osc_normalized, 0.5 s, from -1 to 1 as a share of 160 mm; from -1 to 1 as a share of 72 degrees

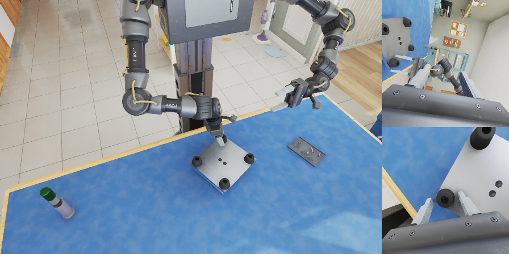R 380 -28 79, 11 29 -95, 94 -35 0, 62. L 446 155 308, 17 -98 -1, -1 -1 100, 70. Base. Camera 981 -349 929, -63 18 -75, 31 95 -2

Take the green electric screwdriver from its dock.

[0.017, -0.174, 0.236, -0.006, -0.003, -0.038, -0.28, 0.066, 0.288, -0.361, 0.341, -0.235, -0.077, 0.49, 0.000, 0.000, 0.000]
